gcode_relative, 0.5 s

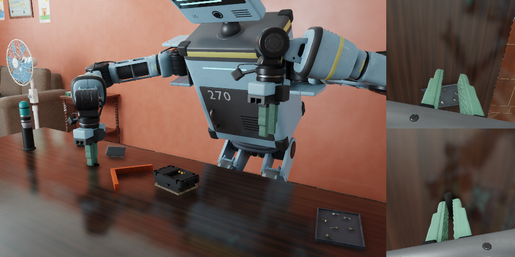R 504 -313 17, -1 0 -100, -97 -25 1, 9. L 449 281 197, 0 0 -100, -99 16 0, 24. Base. Camera 1237 604 414, -80 -55 -25, -57 82 -1

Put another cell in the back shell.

T1 G91 G1 X-1.0 Y20.0 Z40.2 A-2.8 B0.6 C7.8 S0.1
